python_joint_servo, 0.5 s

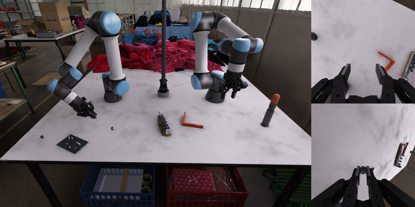R joints -48 2 133 101 67 -65, 400 -460 72, -5 64 -77, -15 76 64, 15. L joints -12 -17 121 104 89 8, 437 356 235, 1 -2 -100, 33 -94 2, 60. Camera 1267 -17 686, -85 -3 -52, -3 100 -1
right.servo_j([-0.842, 0.039, 2.315, 1.771, 1.171, -1.130])
right.gripper.move(0.015)
left.servo_j([-0.201, -0.299, 2.112, 1.818, 1.556, 0.137])
left.gripper.move(0.060)

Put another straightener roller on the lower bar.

right.servo_j([-0.591, 0.057, 2.353, 1.767, 1.021, -0.534])
right.gripper.move(0.013)
left.servo_j([-0.526, -0.358, 2.070, 1.706, 1.571, -0.224])
